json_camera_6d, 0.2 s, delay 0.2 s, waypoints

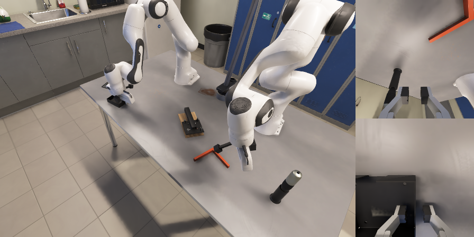R -369 -118 1292, 8 61 79, 83 39 -39, 26. L 269 154 787, 25 70 67, 2 -69 72, 19. Camera 841, 2 -72 -69
{"right": {"position": [-0.369, -0.118, 1.292], "rotation": [0.547, -0.687, 0.479, 0.834, 0.394, -0.387], "gripper": 0.026}, "left": {"position": [0.269, 0.154, 0.787], "rotation": [-0.969, 0.164, 0.185, 0.020, -0.693, 0.720], "gripper": 0.019}}

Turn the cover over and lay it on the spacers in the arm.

{"right": {"position": [-0.369, -0.119, 1.291], "rotation": [0.550, -0.686, 0.477, 0.831, 0.395, -0.391], "gripper": 0.000}, "left": {"position": [0.269, 0.155, 0.787], "rotation": [-0.966, 0.173, 0.194, 0.020, -0.694, 0.720], "gripper": 0.019}}
